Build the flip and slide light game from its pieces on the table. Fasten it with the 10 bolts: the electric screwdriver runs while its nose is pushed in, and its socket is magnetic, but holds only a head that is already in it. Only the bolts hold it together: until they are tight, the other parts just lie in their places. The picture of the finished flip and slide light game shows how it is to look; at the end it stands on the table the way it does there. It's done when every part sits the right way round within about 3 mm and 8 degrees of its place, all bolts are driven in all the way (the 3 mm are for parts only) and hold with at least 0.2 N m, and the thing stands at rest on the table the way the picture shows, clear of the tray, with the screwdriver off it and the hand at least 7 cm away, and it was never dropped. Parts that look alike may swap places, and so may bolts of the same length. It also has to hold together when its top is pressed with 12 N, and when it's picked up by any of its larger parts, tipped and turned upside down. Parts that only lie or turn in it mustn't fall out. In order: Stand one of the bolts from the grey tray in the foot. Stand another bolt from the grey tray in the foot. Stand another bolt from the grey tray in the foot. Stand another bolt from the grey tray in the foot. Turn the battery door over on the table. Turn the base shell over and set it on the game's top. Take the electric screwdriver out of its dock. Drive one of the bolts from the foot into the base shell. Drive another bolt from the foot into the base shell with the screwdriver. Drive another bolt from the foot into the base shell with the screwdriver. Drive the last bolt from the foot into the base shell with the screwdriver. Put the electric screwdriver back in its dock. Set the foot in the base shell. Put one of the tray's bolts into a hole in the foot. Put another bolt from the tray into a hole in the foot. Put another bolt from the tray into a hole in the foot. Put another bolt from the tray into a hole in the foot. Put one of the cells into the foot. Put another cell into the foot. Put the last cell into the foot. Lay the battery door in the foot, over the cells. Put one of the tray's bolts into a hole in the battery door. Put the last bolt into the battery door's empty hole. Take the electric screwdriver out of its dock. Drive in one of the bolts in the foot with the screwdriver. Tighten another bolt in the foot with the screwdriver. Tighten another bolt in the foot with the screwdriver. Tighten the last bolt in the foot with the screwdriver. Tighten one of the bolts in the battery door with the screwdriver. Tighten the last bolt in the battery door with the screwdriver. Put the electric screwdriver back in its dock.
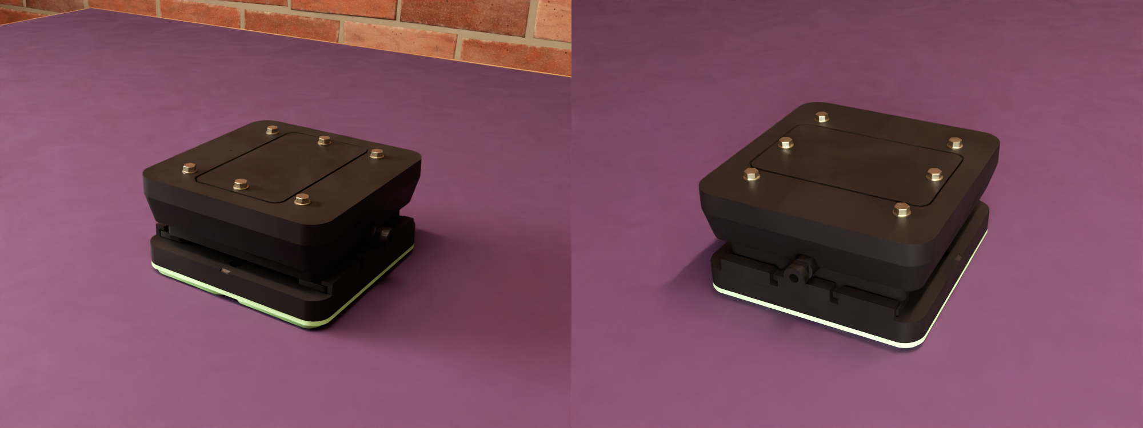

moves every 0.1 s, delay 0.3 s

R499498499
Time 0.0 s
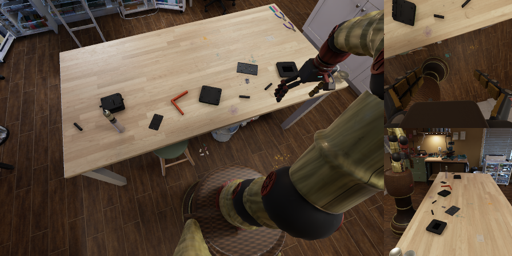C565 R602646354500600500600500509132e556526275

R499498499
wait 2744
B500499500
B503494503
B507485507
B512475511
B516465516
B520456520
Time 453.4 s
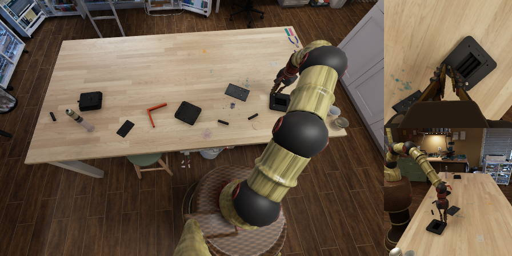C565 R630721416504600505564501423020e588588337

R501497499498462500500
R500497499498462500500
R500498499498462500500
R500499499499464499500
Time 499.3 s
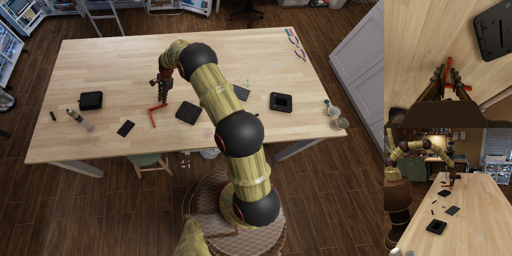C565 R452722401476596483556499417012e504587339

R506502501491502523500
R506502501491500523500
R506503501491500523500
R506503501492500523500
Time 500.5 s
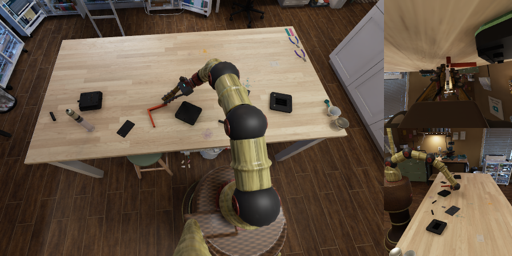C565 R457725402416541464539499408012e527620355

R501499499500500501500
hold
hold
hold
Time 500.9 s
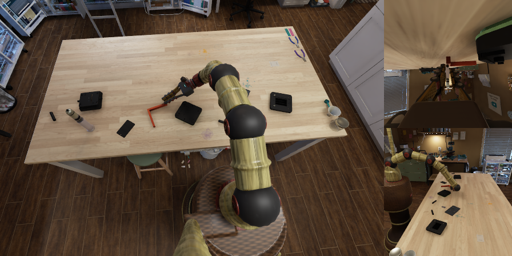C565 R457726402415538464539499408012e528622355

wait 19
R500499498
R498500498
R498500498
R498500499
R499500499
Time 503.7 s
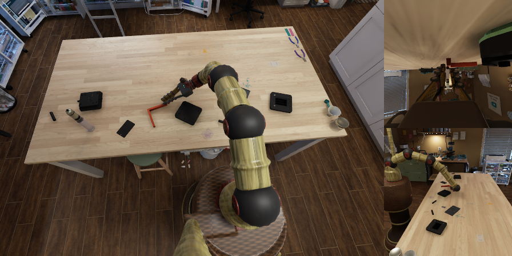C565 R455727402415538464539499408012e527623355

R499500499
hold
R500499499
R500499498
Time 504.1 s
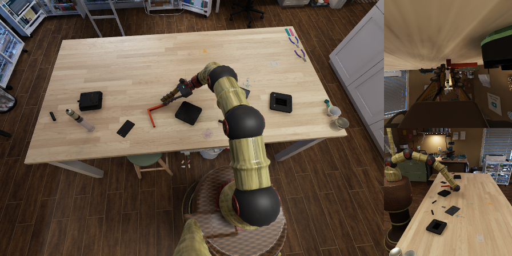C565 R455728402415538464539499408012e526624355

R500500497
R500500498
R501498499
hold
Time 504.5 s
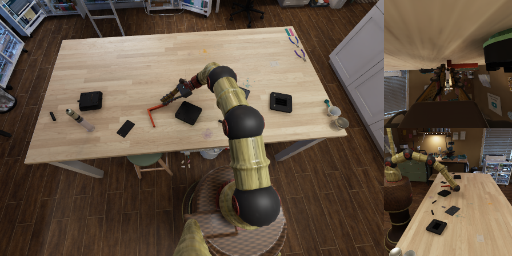C565 R454728402415538464539499408012e526625355

hold
hold
hold
hold
hold
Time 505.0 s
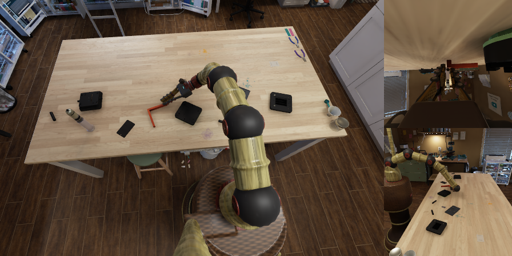C565 R454728402415538464539499408012e526625355

R502497499
R502497499500500500494
hold
hold
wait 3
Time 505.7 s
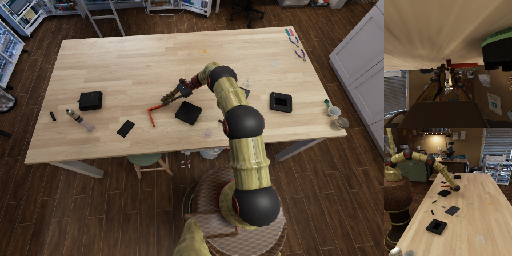C565 R455728402415538464539499408010e526624355

R501498499500500501496
hold
R501498499500500500500
hold
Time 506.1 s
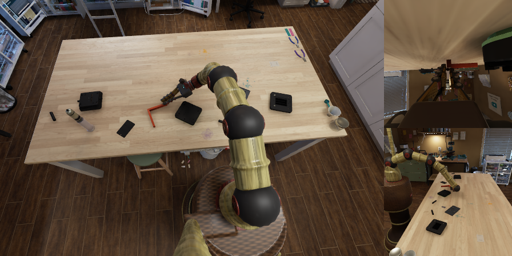C565 R454728402415538464539499408008e526624355

hold
hold
hold
hold
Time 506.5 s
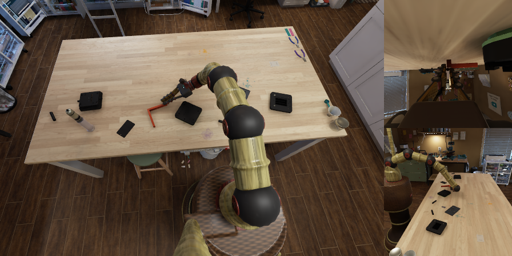C565 R455728402415538464539499408008e526624355

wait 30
R501497499
R501493499
R503487498
R511479498501500498500
R522475498502500496500
R536477497503500494500
R547483495503499492500
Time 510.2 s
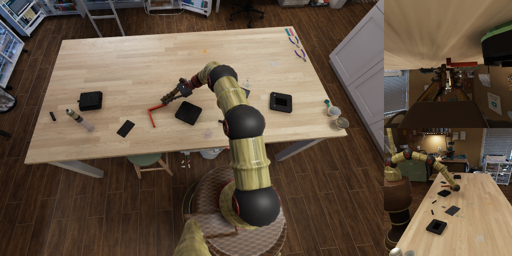C565 R455725401415538464539499408008e527620355

R553488496503499491500
R554491496503499491500
R555493496504499491500
R555494496504499490500
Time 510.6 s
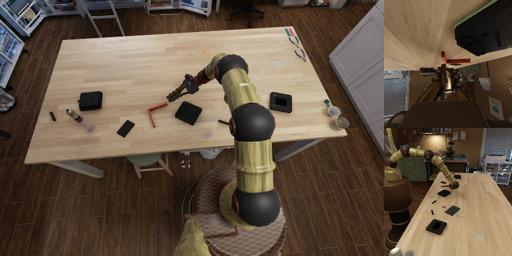C565 R468718401418546466538500407008e533608353

R554495495504499490500
R552497495503499490500
R552498496504499490500
R554499497504500490500
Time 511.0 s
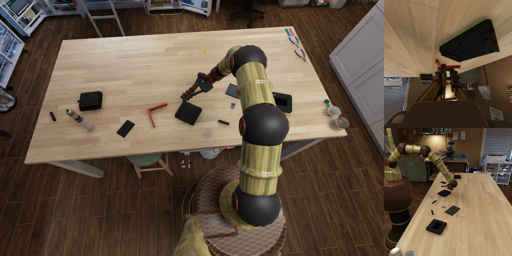C565 R489715400424557469538500407008e543597350

R555498498504500490500
R554497497503500490500
R552496497504499490500
R552497496504499490500
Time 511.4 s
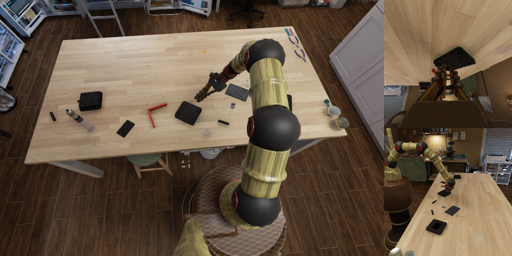C565 R513715398433569474537501407008e554588345

R552497496504500490500
R553498496503500489500
R553499495504500489500
R553500495504499490500
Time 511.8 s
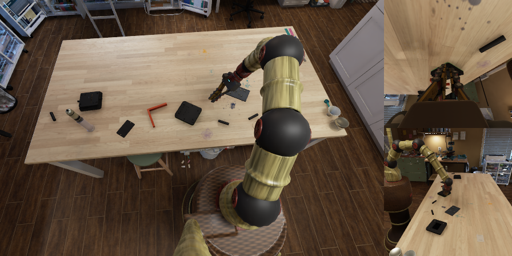C565 R532714398441578477538501407008e560583342

R553499495504500490500
R552497495503500490500
R551497494503500490500
R551498495504499489500
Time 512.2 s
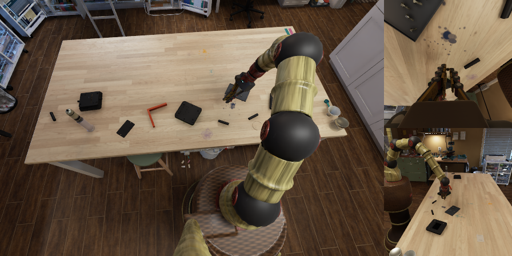C565 R556714396454587482538501407008e569578337

R552499495504499489500
R553499496504500490500
R552499497504500490500
R551499497504500490500
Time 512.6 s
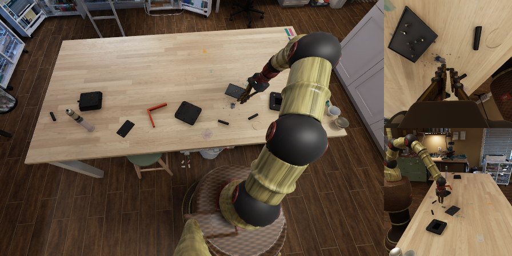C565 R577714394466593487538501407008e575575332

R550499497504500489500
R550499497504500489500
R551499498504500490500
R552499498504500490500
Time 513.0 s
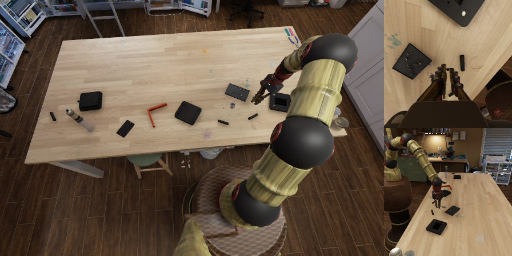C565 R598714393478597493538502407008e581574329

R553499498504500490500
R552500497504500489500
R551501496504500489500
R549505494504500490500
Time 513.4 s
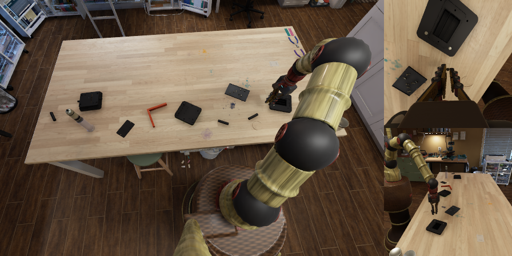C565 R619715392491600498538502407008e588574326

R543510494504500491500
R535514496503500493500
R520512498502500495500
R507507499
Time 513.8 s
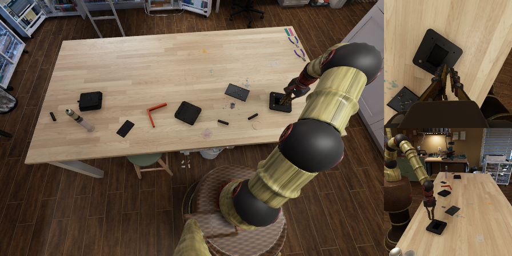C565 R637716391502600503538502407008e592576324

R499504499
R498502500
R499502499
R500501499
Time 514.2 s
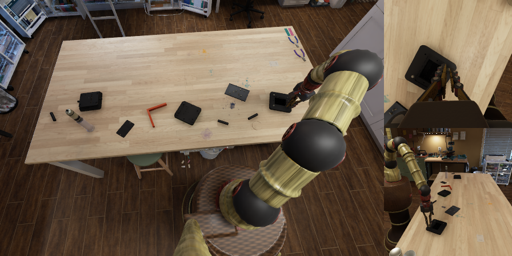C565 R647721390509599506538502408008e595580324

hold
hold
hold
hold
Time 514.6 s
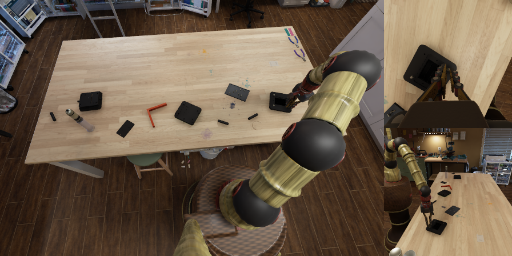C565 R647723390509599506538502408008e596581324

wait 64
R499499499
R498500499
R497500500
R496500500
R497501499
R498501499
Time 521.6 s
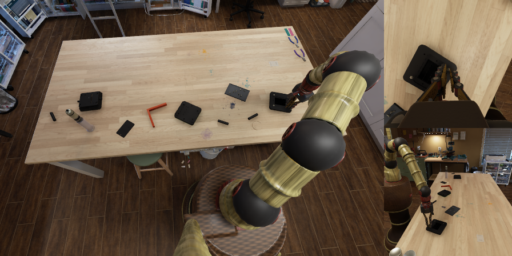C565 R647723390509599506538502408008e596581325

R499501499
R500501499
R500502499
R500501499
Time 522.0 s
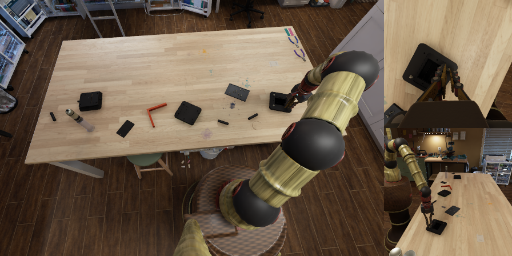C565 R646724391509599506538502408008e596582325

R500501499
R499501499
hold
R499499499
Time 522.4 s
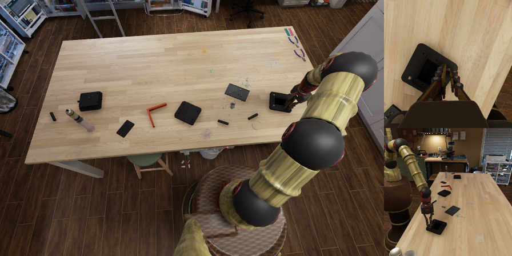C565 R646725391509599506538502408008e596583325

hold
hold
R499498499500500500514
R499499499500500500505
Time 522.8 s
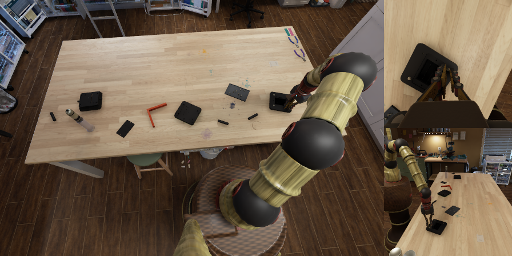C565 R646726391509599506538502408008e596583325

hold
hold
hold
hold
hold
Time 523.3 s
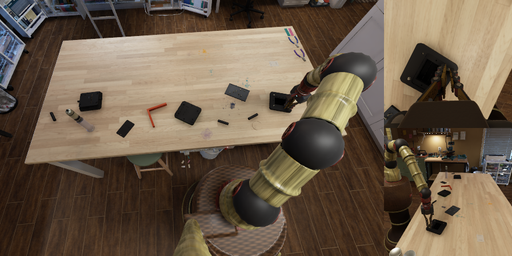C565 R646726391509599506538502408009e596583326

hold
hold
hold
hold
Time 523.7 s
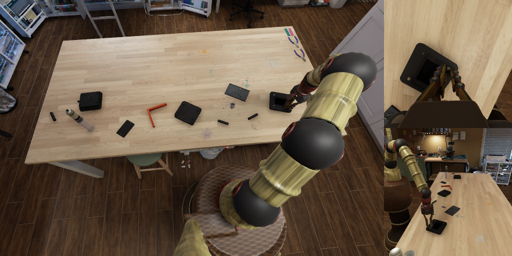C565 R646726391509599506538502408013e596583326

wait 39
R499496499
R499491499
R499487499500503500514
R500485499500512500500
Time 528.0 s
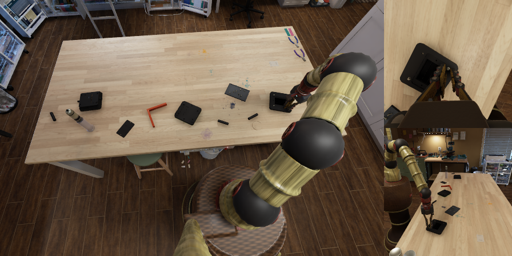C565 R646726391509599506538502408013e596583326

R500487499499522501500
R500491500499532502500
R500495501499537503500
R501498500499538503500
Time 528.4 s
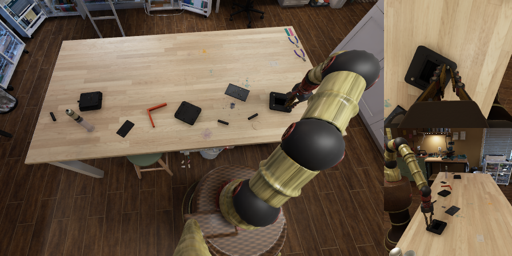C565 R646721391509599504523502403019e595580325

R501498500500538502500
R501497499501539502500
R500498499501539502500
R501498499501539503500
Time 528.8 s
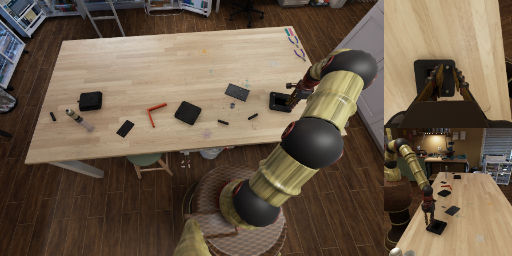C565 R647721391506600499470500405027e596582326

R501499500501537503500
R502498499502534502500
R500498499502527501500
R500497499501516500500
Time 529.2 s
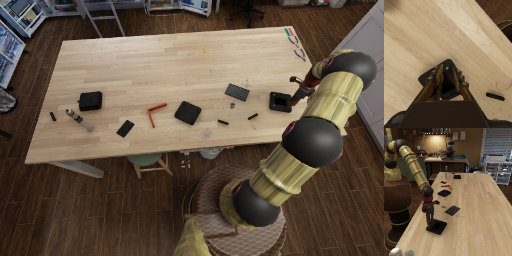C565 R648721391502600497425499434027e598584327

R499498499500508500500
R499498499500504500500
R499498499500502500500
R500498499500502500500
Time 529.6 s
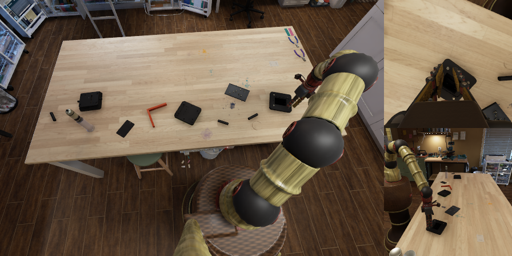C565 R648721392500600499410500456027e599584326

hold
hold
R499497499501500500500
hold
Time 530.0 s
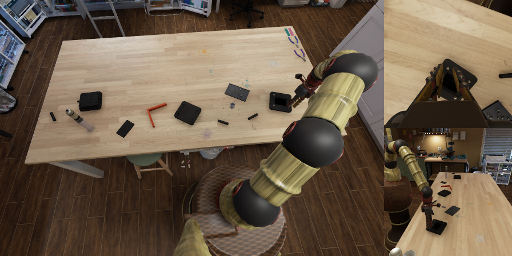C565 R648721391500600498408499460027e599584326

hold
hold
hold
hold
hold
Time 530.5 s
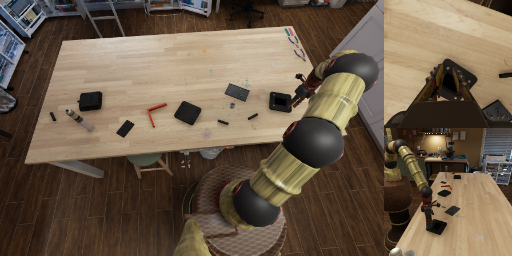C565 R648720392500600499408500460027e599584326

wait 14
R499499499
R499501499
R500503498
R500506498
R499509499
R498509499
R498506500
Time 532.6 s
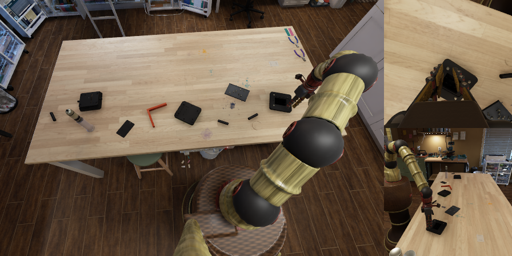C565 R649722391500600499408499460027e599585326

R499502499
R499500499
hold
hold
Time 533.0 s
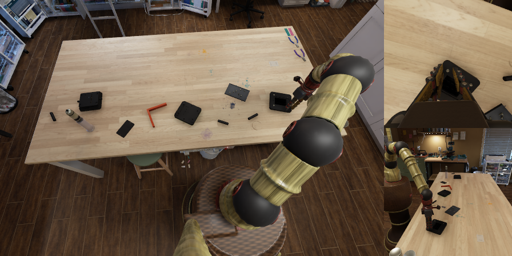C565 R648726391500600499408499460027e600588327

hold
hold
R499498499500500500483
hold
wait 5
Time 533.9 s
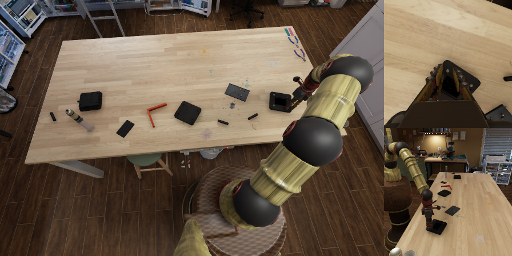C565 R648726391500600499408499460027e600588327

hold
hold
hold
hold
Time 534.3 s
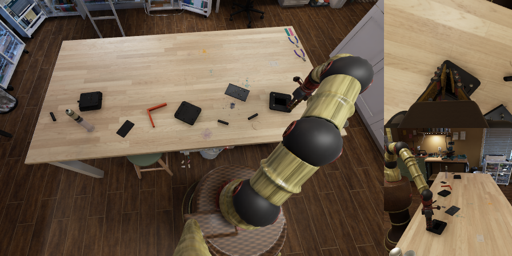C565 R648726391500600499408499460010e600588327

hold
R499498498500500500505
hold
hold
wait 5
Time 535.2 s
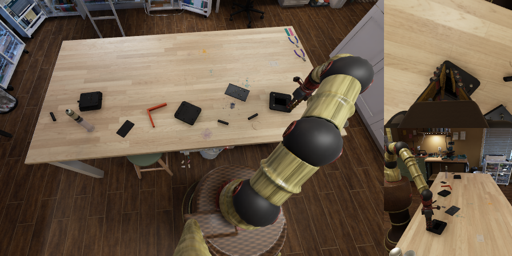C565 R648726391500600499408499460016e600588327

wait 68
R499497499
R500492500
R498487501500498500500
R490485505500489500500
R481487510499479500503
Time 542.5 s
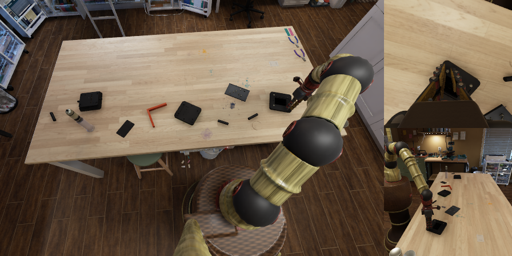C565 R648725391500600499408499460015e600587327

R474490515499469499500
R470494518499464499500
R467497518499462500500
R467497517498462500503
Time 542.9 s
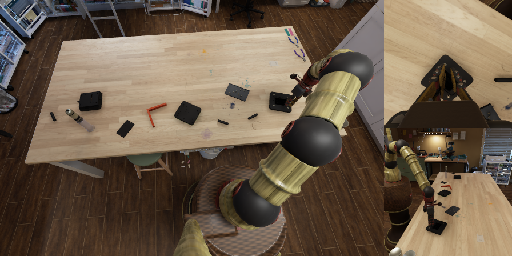C565 R642721396500600498422499437015e595584329

R467497517498461500495
R467497517499461499500
R467497518500462499500
R467497517500462499505
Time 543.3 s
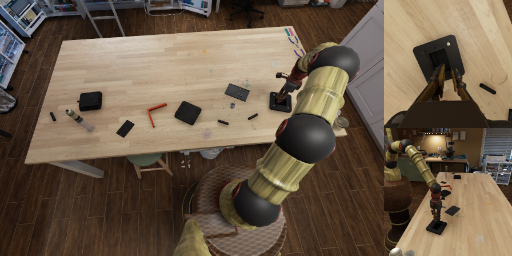C565 R629720403502600496466497406018e588584333

R467497518499462499500
R466498518499462499500
R466498518500461499500
R466499516500461499500
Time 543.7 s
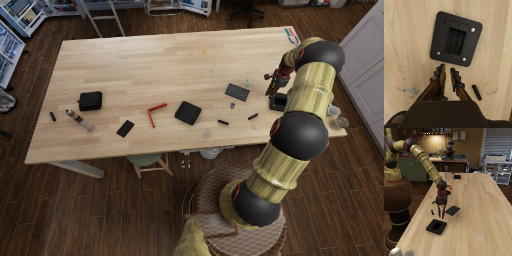C565 R616720411506600497521496402013e580583337

R467499516501462499500
R467500517501462499500
R466500518501462499500
R466500519501462499500
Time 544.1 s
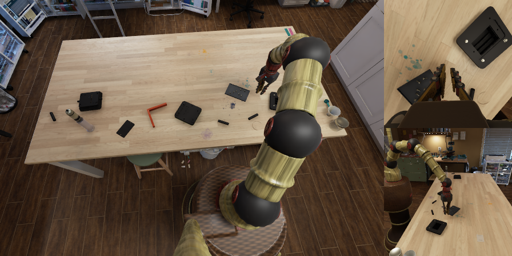C565 R602720418508600501569495428013e572583340

R466502518501462499500
R467504516501462500500
R470508514501466500500
R475510511501472500500
